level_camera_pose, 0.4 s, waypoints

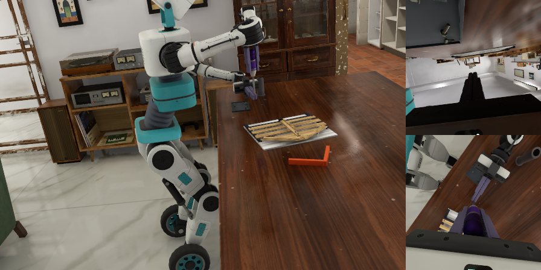R 184 434 1841, 0 100 0, 86 0 51, 35. L 181 573 1854, 17 13 -98, 98 0 17, 1. Base. Camera 663, -5 37 93, 99 13 0
R546608710500600500586500551035 L545643713517513402598500517001 B500500500

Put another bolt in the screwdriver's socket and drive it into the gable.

R546608710501600500586499551000 L545643713517513402599500517016
